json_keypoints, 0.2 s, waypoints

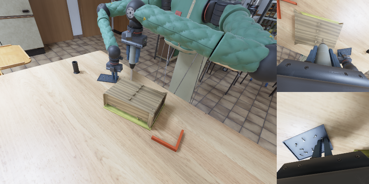R 636 -93 18, -1 0 -100, -66 75 1, 9. L 667 182 309, 0 -1 -100, 48 -88 1, 37. Base. Camera 1028 725 621, -48 -61 -63, -83 55 9
{"right": {"points": [636.9, -93.7, 138.0, 646.0, -104.4, 17.9, 626.6, -82.5, 18.1]}, "left": {"points": [666.8, 183.3, 428.8, 680.9, 157.4, 309.1, 653.8, 207.4, 308.6]}, "base": [0.0, 0.0, 0.000]}

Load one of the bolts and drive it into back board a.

{"right": {"points": [636.7, -93.8, 138.1, 645.9, -104.6, 18.1, 626.3, -82.4, 18.2]}, "left": {"points": [667.3, 183.5, 429.8, 678.6, 161.9, 310.0, 656.3, 203.1, 309.6]}}
